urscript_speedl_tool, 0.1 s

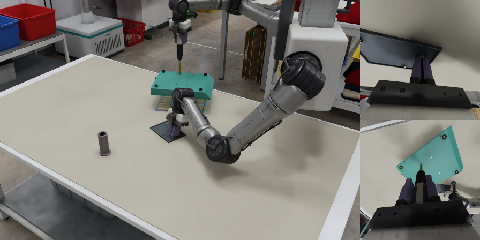R 2 581 1641, 6 99 9, 84 1 -55, 28. L -29 878 1283, -23 95 -20, 65 0 -76, 2. Base. Camera 899, 0 53 85, 100 1 0

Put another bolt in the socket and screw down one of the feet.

speedl(in_tool([-0.010, -0.014, 0.007, 0.00, 0.00, 0.00]), a=5) # right
rq_move(255) # right
speedl(in_tool([0.000, 0.000, 0.000, 0.00, 0.00, 0.00]), a=5) # left
rq_move(240) # left
set_base([0.000, 0.000, 0.00])
